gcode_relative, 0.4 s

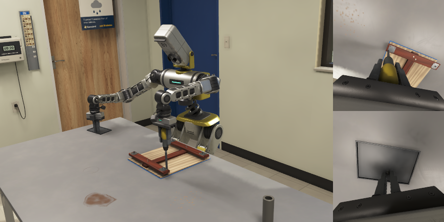R 417 -461 777, 0 0 -100, -43 90 0, 10. L 574 344 940, 0 0 -100, 0 -100 0, 34. Base. Camera 1623 1410 1529, -68 -68 -29, -70 72 -5

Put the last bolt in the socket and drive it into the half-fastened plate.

T1 G91 G1 X1.5 Y0.5 Z-1.8 A0.0 B0.0 C1.5 S10.2
T2 G91 G1 X0.0 Y0.0 Z0.0 A0.0 B0.0 C0.0 S0.0
